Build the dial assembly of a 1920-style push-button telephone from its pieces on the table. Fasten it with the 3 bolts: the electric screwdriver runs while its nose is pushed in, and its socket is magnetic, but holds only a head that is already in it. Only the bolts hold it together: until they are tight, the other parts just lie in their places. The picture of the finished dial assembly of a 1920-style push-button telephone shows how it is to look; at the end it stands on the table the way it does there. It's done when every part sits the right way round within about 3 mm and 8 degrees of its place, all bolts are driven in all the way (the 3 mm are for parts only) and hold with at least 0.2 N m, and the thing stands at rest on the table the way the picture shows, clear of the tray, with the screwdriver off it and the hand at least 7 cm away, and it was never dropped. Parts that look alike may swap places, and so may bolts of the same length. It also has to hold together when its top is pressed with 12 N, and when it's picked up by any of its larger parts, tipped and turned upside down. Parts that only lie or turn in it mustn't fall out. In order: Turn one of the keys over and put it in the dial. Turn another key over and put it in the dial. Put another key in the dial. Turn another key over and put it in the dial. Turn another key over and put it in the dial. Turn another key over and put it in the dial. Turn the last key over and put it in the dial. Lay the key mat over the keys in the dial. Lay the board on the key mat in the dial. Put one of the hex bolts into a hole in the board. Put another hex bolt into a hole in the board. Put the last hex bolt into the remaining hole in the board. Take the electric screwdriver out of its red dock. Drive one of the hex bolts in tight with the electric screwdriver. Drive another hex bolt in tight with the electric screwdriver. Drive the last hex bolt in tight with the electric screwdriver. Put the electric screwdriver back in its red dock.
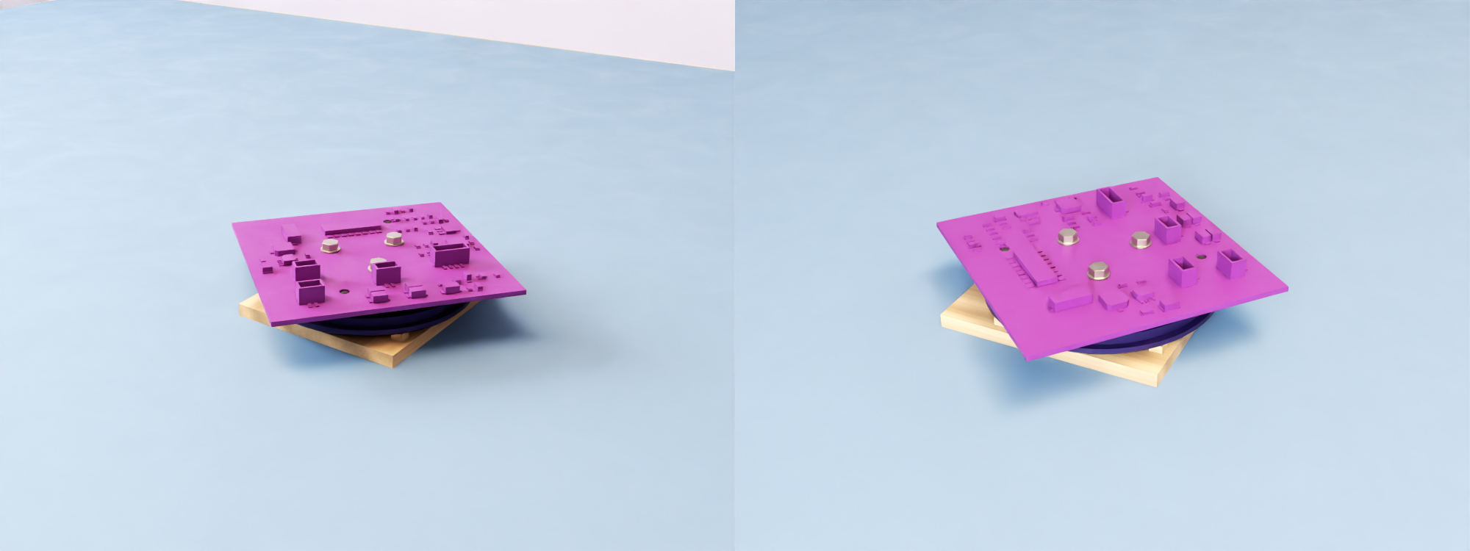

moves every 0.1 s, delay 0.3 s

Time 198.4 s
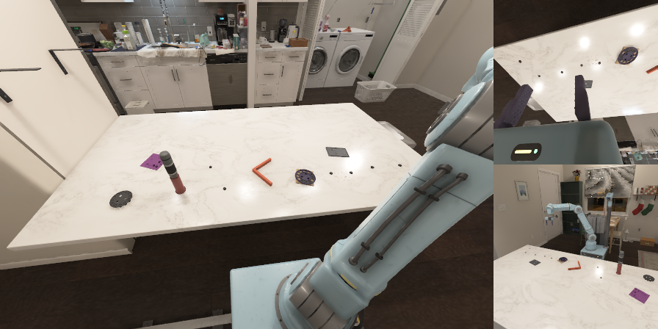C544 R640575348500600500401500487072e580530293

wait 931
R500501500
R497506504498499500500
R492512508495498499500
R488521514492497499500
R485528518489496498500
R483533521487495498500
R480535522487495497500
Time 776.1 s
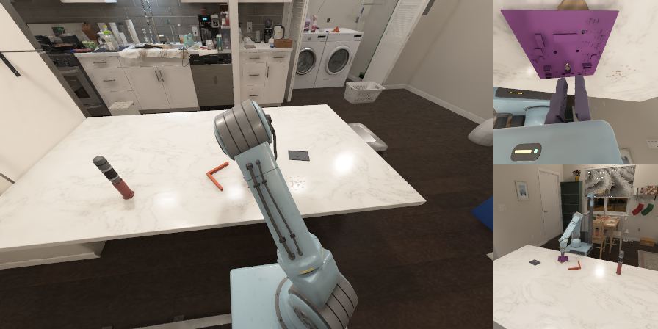C544 R520645377527596488558494581013e501547318

R507501507502482505500
R507500507502482505500
R506500506502483505500
R506501506501483506500
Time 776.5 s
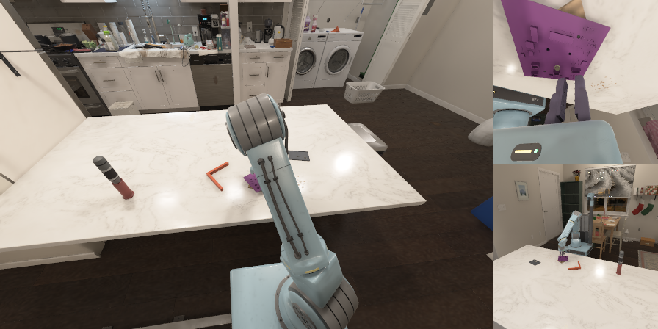C544 R522646380521598498535494593013e508544318

R506501506501483506500
R506501507501483505500
R506500507500482505500
R506501507499482506500
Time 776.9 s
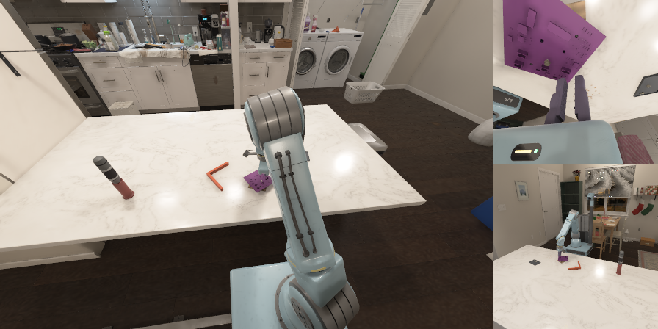C544 R525646383513599505510494599013e517541319

R507501506499483506500
R506500505499483505500
R506500506499482505500
R506500506498482505500
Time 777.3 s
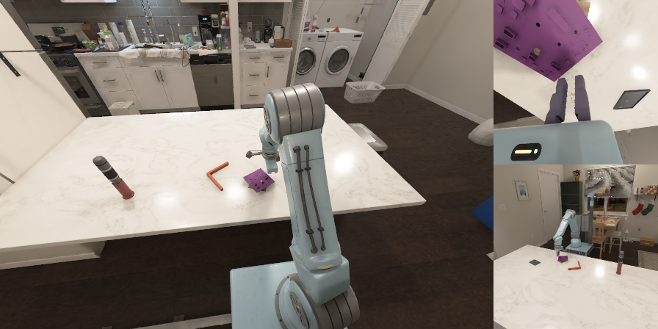C544 R528646386503600506483495598013e526541322

R506501505497483505500
R506500505497483505500
R506501505497482505500
R506501505497482505500
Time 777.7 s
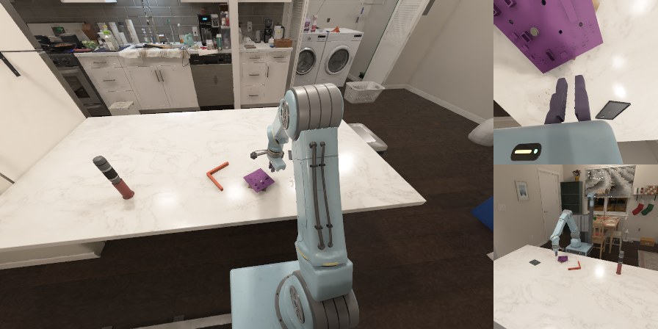C544 R530646388494600503458495591013e535542326

R507500504497483504500
R508500505496483504500
R507500505496483504500
R507501504496483503500
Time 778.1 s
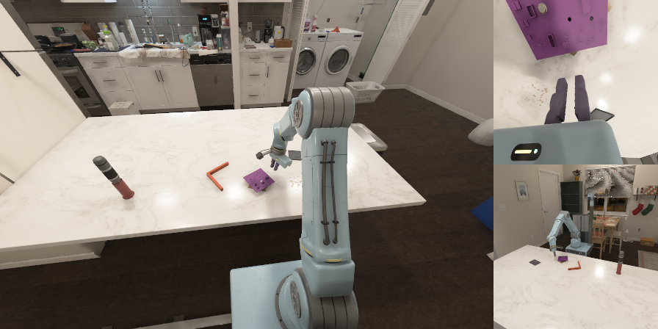C544 R533647391488599495435495576013e542544330

R507500504496482503500
R507500504495482503500
R508501504495483503500
R507501504495483502500
